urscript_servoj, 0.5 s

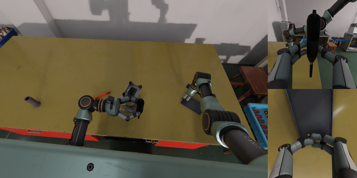R joints 36 10 39 8 -76 -149, 578 -346 19, 0 1 -100, -78 63 1, 0, tips 0 -5 128, 12 4 130, -12 4 130. L joints -14 1 110 91 -90 7, 342 2 288, 0 -100 -1, -100 0 0, 26, tips 0 22 145, 12 -22 146, -12 -22 146. Torso joints 811. Base. Camera 123 -4 799, 54 6 -84, 10 -100 -1
servoj([0.6282, 0.1783, 0.6876, 0.1471, -1.3267, -2.6064]) # right
rq_move(255) # right
set_thumb([0.000, -0.005, 0.128]) # right
set_index([0.012, 0.004, 0.130]) # right
set_middle([-0.012, 0.004, 0.130]) # right
servoj([-0.2382, 0.0233, 1.9258, 1.5930, -1.5647, 0.1151]) # left
rq_move(202) # left
set_thumb([0.000, 0.022, 0.145]) # left
set_index([0.012, -0.022, 0.146]) # left
set_middle([-0.012, -0.022, 0.146]) # left
set_torso([0.811])
set_base([0.000, 0.000, 0.0000])

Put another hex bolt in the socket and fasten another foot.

servoj([0.6270, 0.1762, 0.6911, 0.1444, -1.3285, -2.6043]) # right
set_thumb([0.000, -0.004, 0.127]) # right
set_index([0.012, 0.003, 0.129]) # right
set_middle([-0.012, 0.003, 0.129]) # right
servoj([-0.2376, 0.0280, 1.9251, 1.5978, -1.5634, 0.1150]) # left
rq_move(232) # left
set_thumb([0.000, 0.001, 0.136]) # left
set_index([0.012, -0.005, 0.141]) # left
set_middle([-0.012, -0.003, 0.140]) # left
set_base([-0.001, 0.020, 0.0001])
